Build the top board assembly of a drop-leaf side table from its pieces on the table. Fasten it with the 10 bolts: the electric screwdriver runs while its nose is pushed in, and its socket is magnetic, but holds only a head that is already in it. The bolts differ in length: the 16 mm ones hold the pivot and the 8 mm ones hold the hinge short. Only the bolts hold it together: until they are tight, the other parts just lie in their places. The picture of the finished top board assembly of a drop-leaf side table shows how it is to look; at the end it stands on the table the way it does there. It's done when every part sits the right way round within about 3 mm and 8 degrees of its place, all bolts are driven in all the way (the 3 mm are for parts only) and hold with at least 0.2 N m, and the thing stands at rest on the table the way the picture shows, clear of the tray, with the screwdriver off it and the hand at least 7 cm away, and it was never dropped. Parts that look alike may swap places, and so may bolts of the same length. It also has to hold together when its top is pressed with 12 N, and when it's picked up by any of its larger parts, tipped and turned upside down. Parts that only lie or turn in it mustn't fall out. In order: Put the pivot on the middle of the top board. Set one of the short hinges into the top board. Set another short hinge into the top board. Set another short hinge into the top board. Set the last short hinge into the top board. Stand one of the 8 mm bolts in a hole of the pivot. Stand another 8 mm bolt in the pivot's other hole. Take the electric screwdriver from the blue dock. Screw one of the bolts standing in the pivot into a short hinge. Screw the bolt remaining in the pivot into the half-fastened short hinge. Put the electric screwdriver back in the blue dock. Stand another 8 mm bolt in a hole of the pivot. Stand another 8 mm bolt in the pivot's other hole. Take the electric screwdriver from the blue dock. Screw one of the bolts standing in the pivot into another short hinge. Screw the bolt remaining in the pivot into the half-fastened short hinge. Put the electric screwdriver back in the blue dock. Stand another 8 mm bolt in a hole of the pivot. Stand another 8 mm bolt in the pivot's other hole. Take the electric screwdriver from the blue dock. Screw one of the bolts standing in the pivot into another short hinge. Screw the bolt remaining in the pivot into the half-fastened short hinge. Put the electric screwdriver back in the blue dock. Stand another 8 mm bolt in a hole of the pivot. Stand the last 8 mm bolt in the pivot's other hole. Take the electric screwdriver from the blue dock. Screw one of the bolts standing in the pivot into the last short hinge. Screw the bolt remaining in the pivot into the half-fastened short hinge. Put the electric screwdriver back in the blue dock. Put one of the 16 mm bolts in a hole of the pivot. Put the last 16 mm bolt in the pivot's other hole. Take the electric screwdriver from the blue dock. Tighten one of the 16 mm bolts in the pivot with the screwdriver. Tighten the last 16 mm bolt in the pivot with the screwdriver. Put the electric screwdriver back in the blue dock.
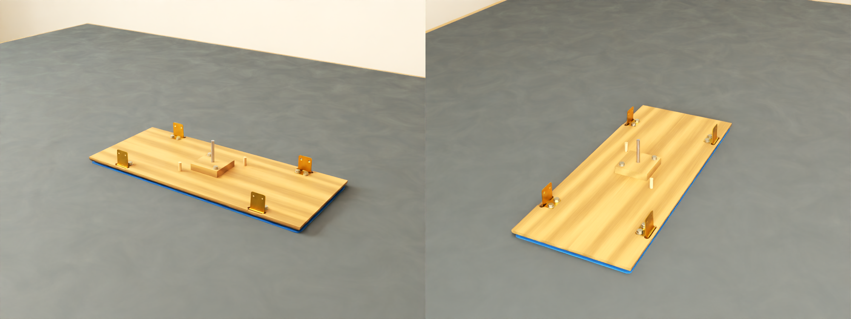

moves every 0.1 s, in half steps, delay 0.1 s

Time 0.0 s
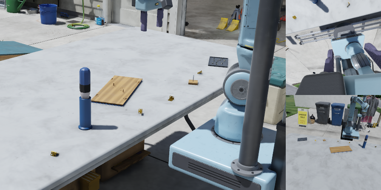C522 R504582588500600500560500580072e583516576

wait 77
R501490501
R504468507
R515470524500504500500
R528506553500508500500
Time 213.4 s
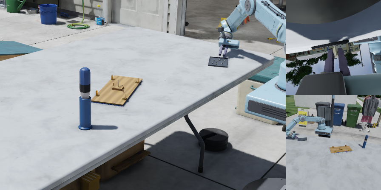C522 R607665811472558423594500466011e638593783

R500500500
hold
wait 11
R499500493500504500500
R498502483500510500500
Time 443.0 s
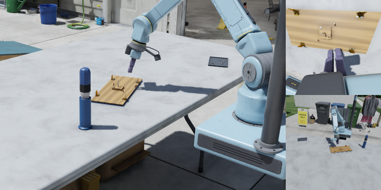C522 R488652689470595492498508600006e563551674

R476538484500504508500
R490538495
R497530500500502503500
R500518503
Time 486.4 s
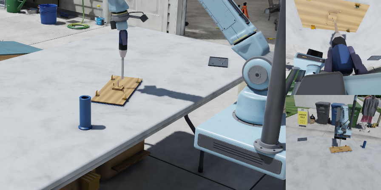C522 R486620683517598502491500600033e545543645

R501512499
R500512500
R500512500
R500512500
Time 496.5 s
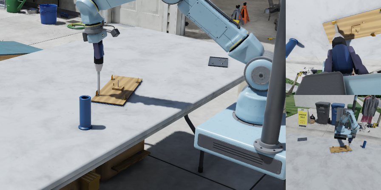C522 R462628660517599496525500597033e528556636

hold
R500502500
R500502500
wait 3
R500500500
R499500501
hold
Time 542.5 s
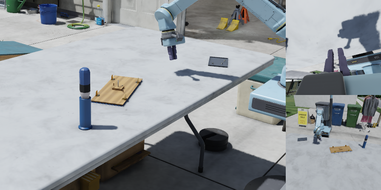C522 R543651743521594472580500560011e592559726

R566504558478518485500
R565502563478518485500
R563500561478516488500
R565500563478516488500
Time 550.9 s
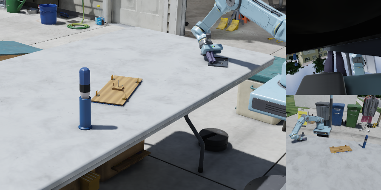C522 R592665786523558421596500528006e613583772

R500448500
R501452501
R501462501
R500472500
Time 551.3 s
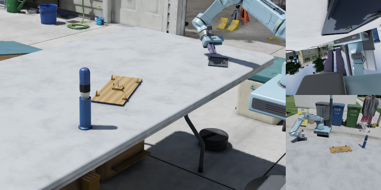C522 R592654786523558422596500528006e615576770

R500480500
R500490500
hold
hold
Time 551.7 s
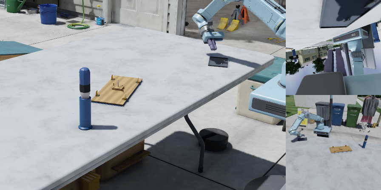C522 R592650786523557421596500528006e616575770

R500500500
hold
B500501500
B501508500
B501520500
B500532500
B500543499
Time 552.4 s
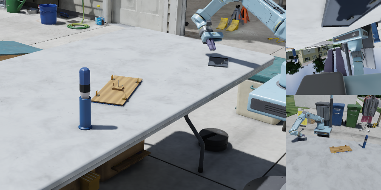C522 R590651784523557421596500528006e613575767

B500552499
B500558499
B501561500
B501561499
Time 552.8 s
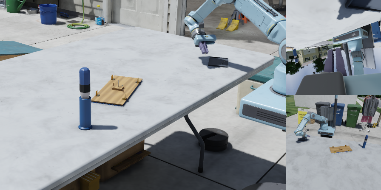C522 R578650766523557421596500528006e601575750

B500559499
B500556499
B500549500
B500539500
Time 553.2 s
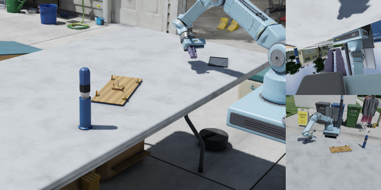C522 R562650746523558421596500528006e585575729

B500529500
B500517500
hold
hold
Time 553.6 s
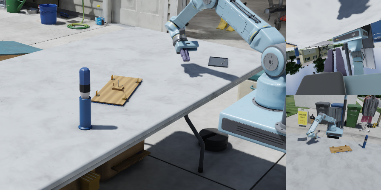C522 R554650735523558421596500528006e577575718

hold
hold
hold
hold
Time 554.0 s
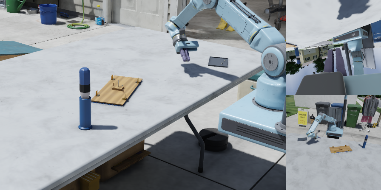C522 R554650735523557421596500528006e577575718

hold
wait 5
R492500494503500500500
R471500481507502502500
R450498465514504503500
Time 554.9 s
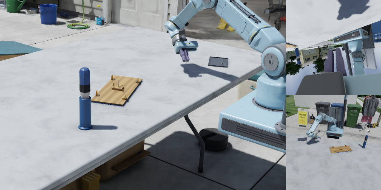C522 R553651734522559422596500528006e577574718

R433496453521506505500
R425494450528508506500
R419498450532510508500
R421502451535510508500
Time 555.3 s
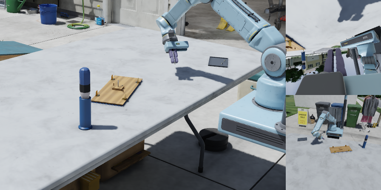C522 R536650722515574435598500522006e568564703

R421500451537510507500
R422496453539512507500
R429496457539512507500
R429496454541510505500
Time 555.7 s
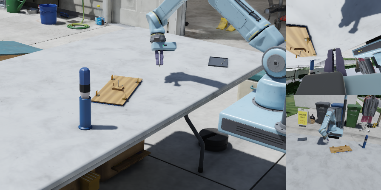C522 R521650713507589454599500515006e563558690

R429500451540510504500
R429504448541512503500
R428504447541512503500
R428502447540510501500
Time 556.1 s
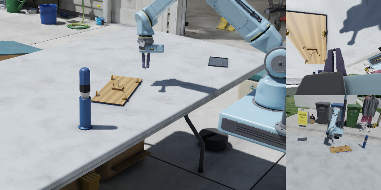C522 R503650701501599486600500505006e554552665

R426502451538510500500
R426502451538510500500
R429502451535510500500
R433504453530508499500
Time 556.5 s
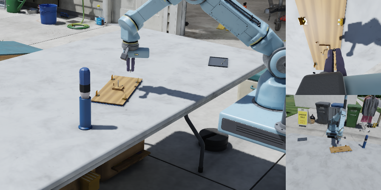C522 R490650691500599511600500498006e548556649

R439508459524506499500
R449518466521506499500
R464534476517506498500
R478544488513504499500
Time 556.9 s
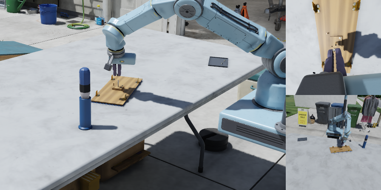C522 R477653682502596529600500493006e541567634

R490538498
R497526500503500500500
R500514503
R500504500
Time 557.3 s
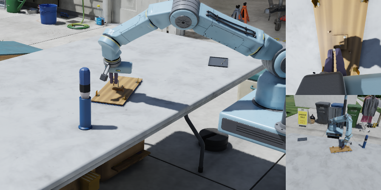C522 R475661682503594533600500492006e538575630

hold
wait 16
R500504500
R500508500
R500508500
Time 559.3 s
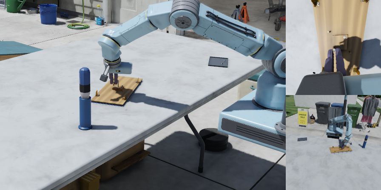C522 R475661682503594533600500492006e537576630

R501508499
R501508499
R499510499
R500508500
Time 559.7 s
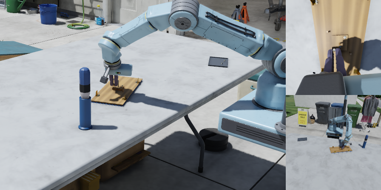C522 R475663681503594533600500492006e537576630

R500508500
R501508499
R501508499
R500508500
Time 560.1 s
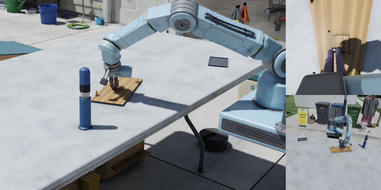C522 R475664681503594533600500492006e537577630

R500508500
R500500500
hold
hold
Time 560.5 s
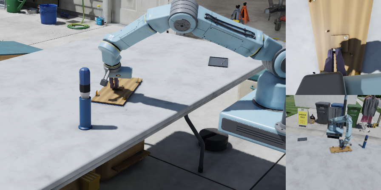C522 R475665681503594533600500492006e536578630

hold
hold
hold
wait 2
R500500500500500500515
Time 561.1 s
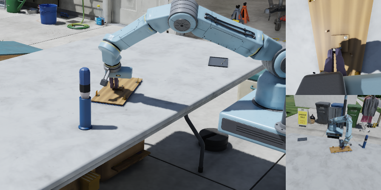C522 R475665681503594533600500492006e537577630

R500500500500500500505
hold
hold
hold
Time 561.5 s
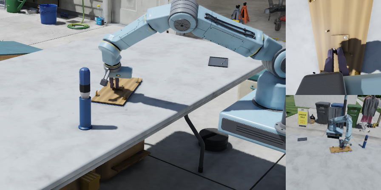C522 R475665681503594533600500492011e537577630

R497500500
R497498500
R499494501
R500488500
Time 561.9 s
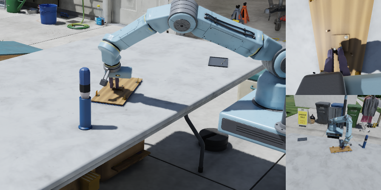C522 R475665681503594533600500492011e536578630

R500482500
R500478500
R500478500
R500482500
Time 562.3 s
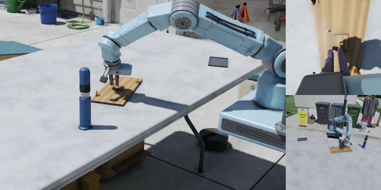C522 R475661681503594533600500492011e537575630

R500490500
R500496500
hold
hold
hold
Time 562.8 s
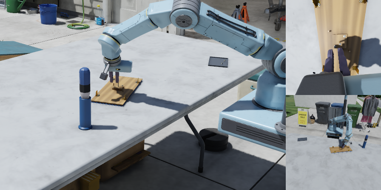C522 R475659681503594533600500492011e538574630

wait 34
R500494500
R500478500
R503468500
R503470500
R500478500
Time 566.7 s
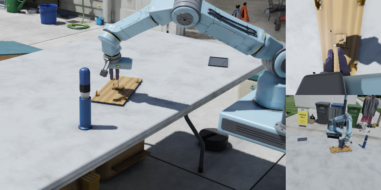C522 R475655681503594533600500492011e539572630

R499488501
hold
R500500500
hold
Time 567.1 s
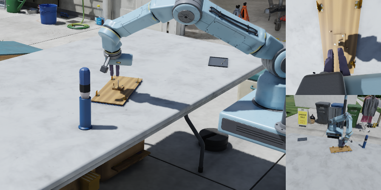C522 R475652681503594533600500492011e540570630

hold
B500503500
B500512500
B500527500
B500542500
B500551500
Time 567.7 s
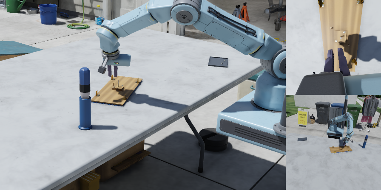C522 R471652675503594533600500492011e534570622

B501553500
B501548500
B500537500
B499524500
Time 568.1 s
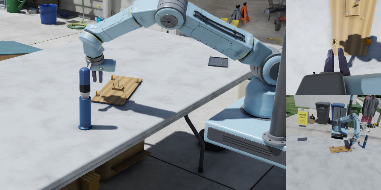C522 R457652658503594533600500492011e521570605

hold
hold
hold
hold
